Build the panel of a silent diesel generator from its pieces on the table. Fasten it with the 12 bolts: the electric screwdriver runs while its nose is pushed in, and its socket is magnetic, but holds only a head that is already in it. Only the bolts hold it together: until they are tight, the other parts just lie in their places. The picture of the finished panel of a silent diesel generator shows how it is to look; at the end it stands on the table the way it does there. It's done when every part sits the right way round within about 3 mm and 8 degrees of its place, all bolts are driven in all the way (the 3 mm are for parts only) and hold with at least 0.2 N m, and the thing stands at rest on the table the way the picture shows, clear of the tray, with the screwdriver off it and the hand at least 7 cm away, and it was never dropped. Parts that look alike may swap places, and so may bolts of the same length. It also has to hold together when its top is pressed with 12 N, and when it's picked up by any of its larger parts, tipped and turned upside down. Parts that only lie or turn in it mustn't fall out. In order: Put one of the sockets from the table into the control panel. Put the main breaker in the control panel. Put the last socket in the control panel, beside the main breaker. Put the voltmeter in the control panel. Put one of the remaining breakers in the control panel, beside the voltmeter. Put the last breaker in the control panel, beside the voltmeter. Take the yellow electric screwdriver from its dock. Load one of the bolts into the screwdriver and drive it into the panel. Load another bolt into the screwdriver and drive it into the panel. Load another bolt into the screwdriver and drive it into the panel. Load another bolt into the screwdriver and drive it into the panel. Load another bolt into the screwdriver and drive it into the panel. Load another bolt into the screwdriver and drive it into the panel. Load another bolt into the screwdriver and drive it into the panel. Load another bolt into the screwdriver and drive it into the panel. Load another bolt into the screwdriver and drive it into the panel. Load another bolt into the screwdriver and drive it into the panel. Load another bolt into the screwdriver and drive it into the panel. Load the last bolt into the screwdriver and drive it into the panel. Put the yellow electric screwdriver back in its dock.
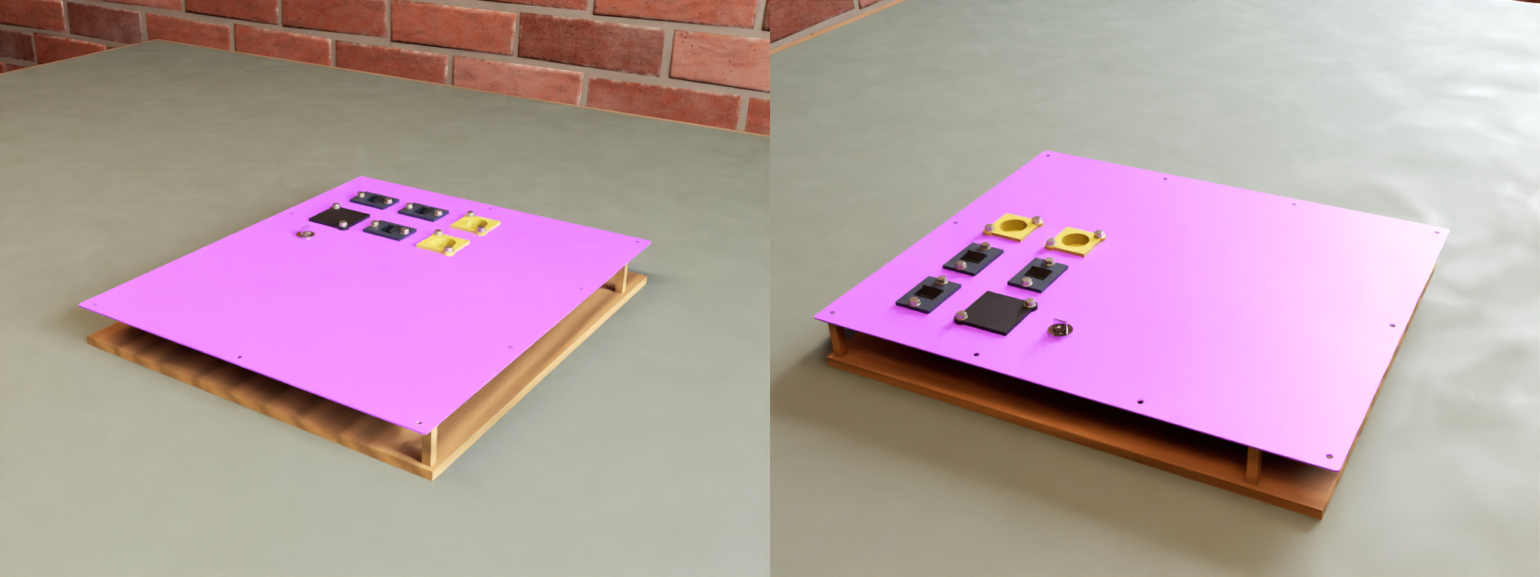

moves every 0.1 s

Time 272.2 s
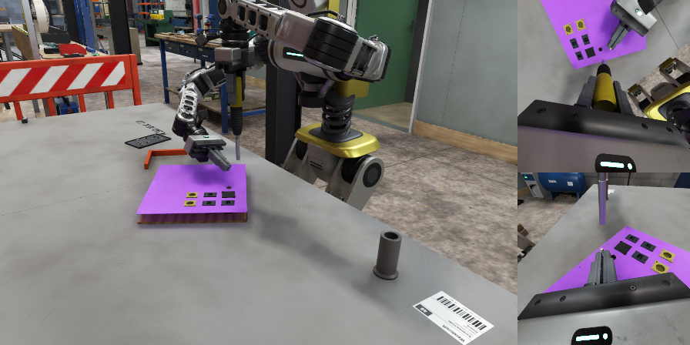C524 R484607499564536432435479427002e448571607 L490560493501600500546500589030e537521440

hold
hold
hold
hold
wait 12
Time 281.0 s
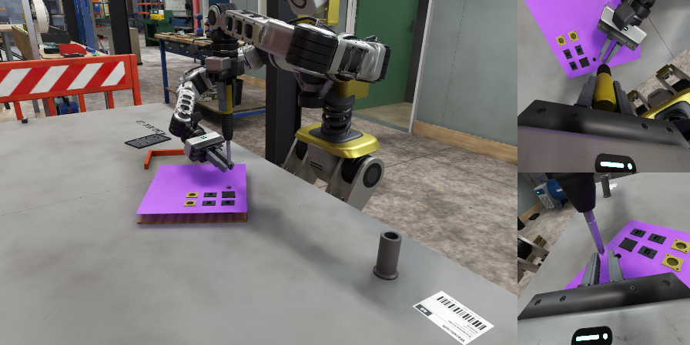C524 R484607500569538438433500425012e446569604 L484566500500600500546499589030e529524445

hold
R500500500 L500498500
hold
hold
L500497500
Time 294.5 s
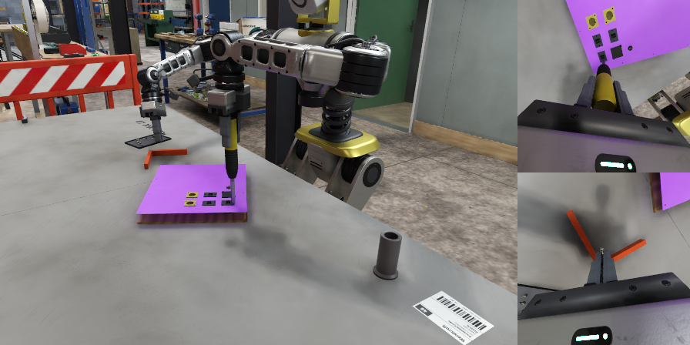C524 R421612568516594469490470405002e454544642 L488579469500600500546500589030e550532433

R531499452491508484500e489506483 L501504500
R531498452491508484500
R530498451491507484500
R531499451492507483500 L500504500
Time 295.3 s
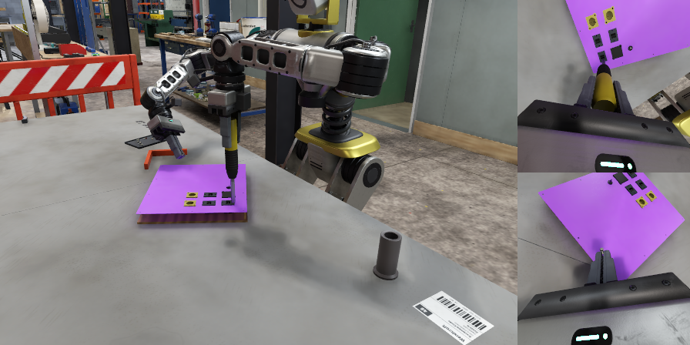C524 R447610526547567443454464419002e446554623 L488580469500600500546500589030e550533433

R529496454495505482500 L500504501
R530497454495504481500 L499505501
R529497455495504482500
R526498459495503483500e502520470
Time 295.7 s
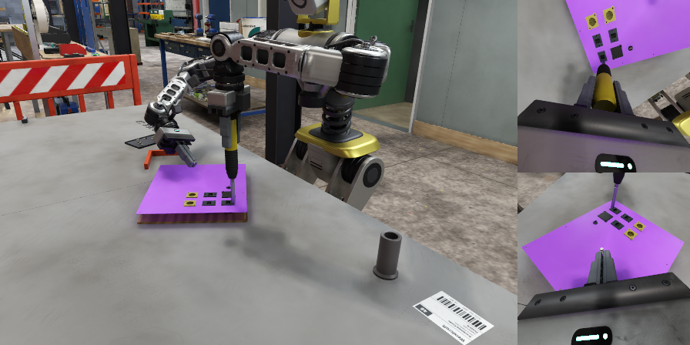C524 R459609507559549436441472425002e445563610 L488580469501600500546500589030e550532433

R522498467496503486500
R515498477498502491500
R508498486499501495500
R503499494
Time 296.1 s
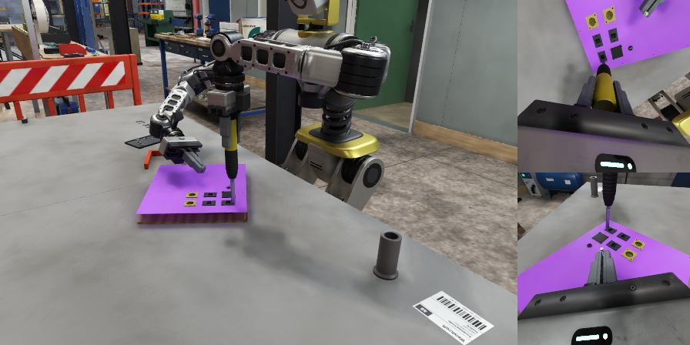C524 R466608496564537432435479427002e446568601 L488580469501600500546500589030e550533433

R501500498500500499500
R500500500
hold
hold
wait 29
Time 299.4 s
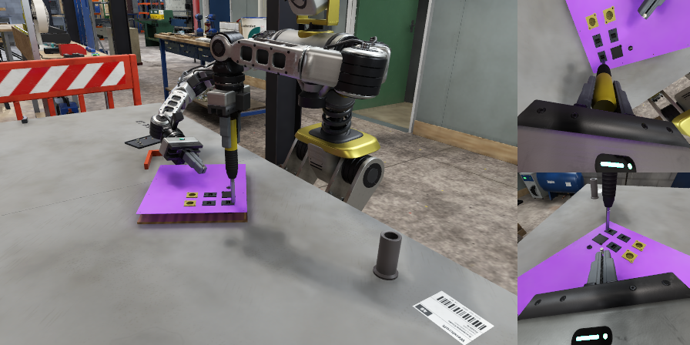C524 R467608496564536432435479427002e446569601 L488580469501600500546500589030e550533433

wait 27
L500501500
L500498500
L501495500
L501492500
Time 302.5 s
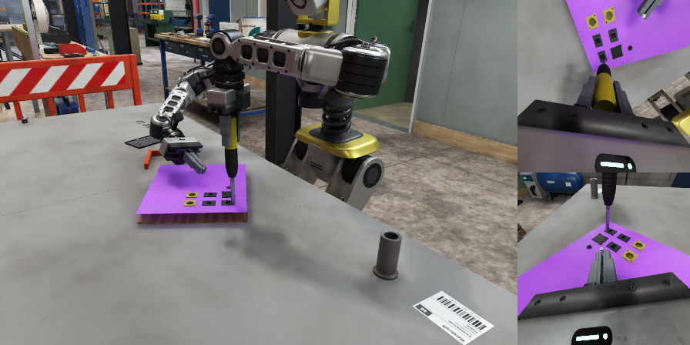C524 R467608496564536432435479427002e446569601 L488579469500600500546500589030e550532433

L500489500
L499488501
L495487507
L490483514
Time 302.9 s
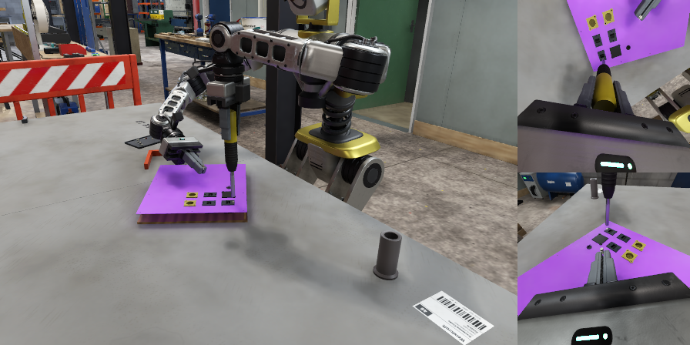C524 R467608496564536432435479427002e446569601 L487574470500600501546499589030e549530433

L483480524
L477478531
L473479536
L471480537
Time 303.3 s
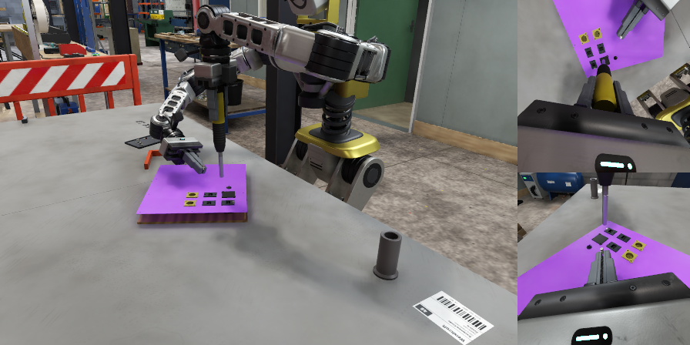C524 R467608496564536432435479427002e446569601 L480567480501600500546499589030e535525440

L475485533
L480490528
L488496518
L493501509
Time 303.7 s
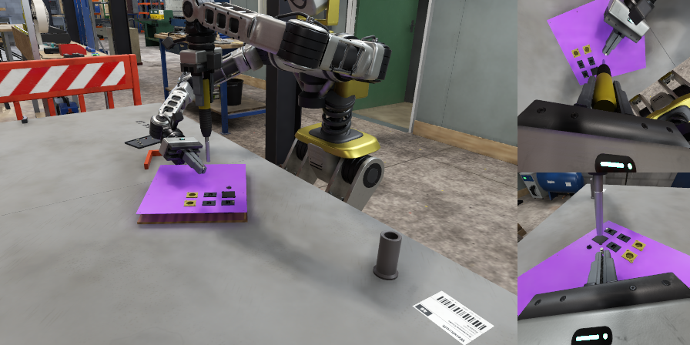C524 R467608496564536432435479427002e446569601 L470561494501600500546499589030e524522449

L497502503
hold
hold
hold
hold
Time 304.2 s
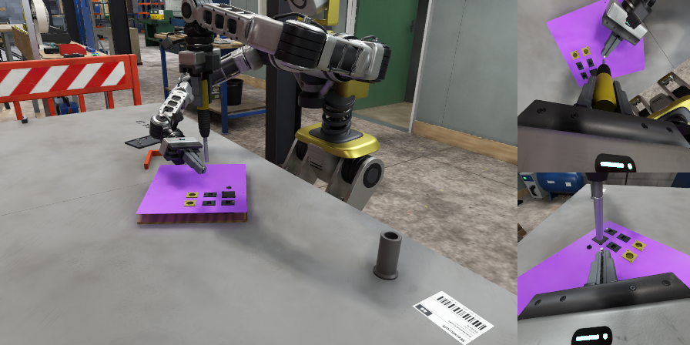C524 R467608496564536432435479427002e446569601 L469562495500600500546499589030e524522450

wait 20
L499500501
L496501502
L494503503
L494505503
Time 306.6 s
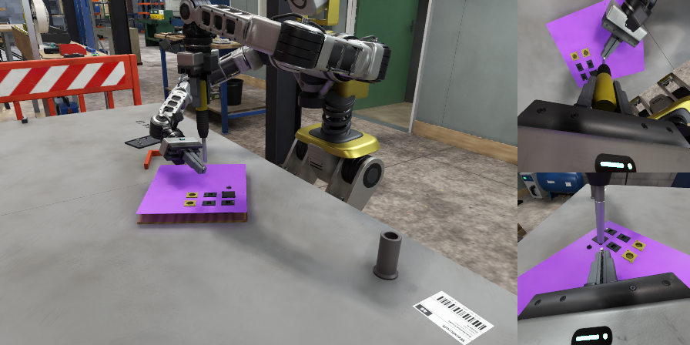C524 R467608496564536432435479427002e446569601 L468563495500600500546499589030e523523451

L496505502
L498504501
L499503500
L500503500
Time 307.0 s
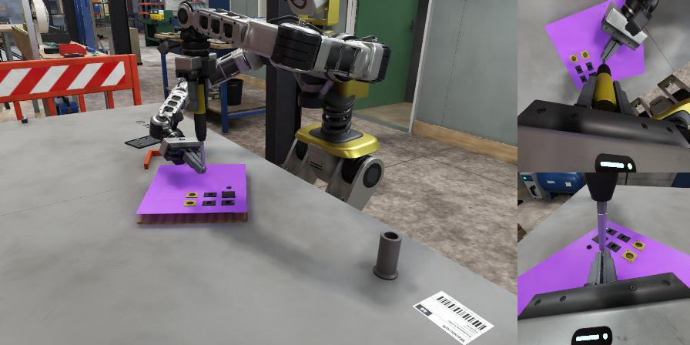C524 R467608496564536432435479427002e446569601 L467565496500600500546499589030e522524451

L501502501
hold
L501501501
L501501501
